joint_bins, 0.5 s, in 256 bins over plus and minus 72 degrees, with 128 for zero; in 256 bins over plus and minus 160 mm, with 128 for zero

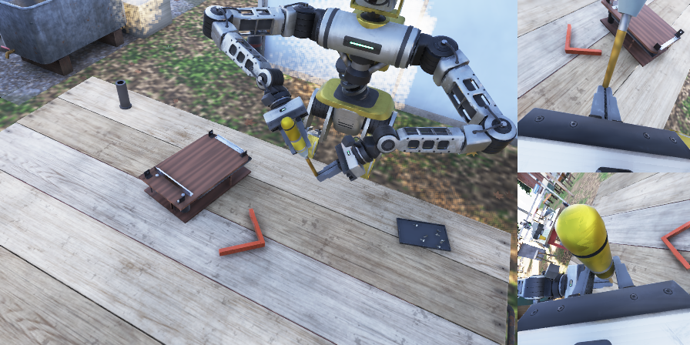R joints 97 48 -104 114 69 -23 61, 501 -32 256, 48 71 -52, 51 -71 -49, 33. L joints 67 47 -85 113 -118 38 12, 459 35 140, 37 -64 -67, -87 -50 0, 2. Torso joints 400. Base. Camera 1273 182 921, -66 -28 -70, -44 90 6

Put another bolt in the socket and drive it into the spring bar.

128 128 128 128 128 128 128 55 128 128 128 128 128 127 128 39 128 128 128 128
